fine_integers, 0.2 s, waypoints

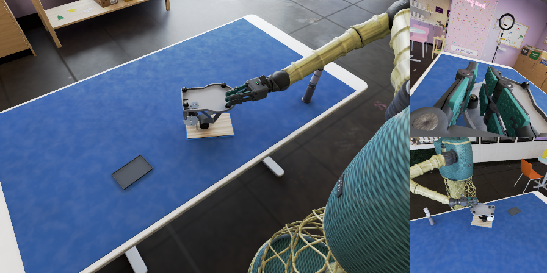R 594 -345 236, 69 73 -3, 73 -69 -1, 15. Base. Camera 395 410 981, 23 -57 -79, -92 -38 0
59364,-34521,23637,-17685,-7569,-17144,1540,0,0,0

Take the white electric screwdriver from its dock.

59318,-34487,30517,-17679,-7579,-17156,1538,-36,1,3
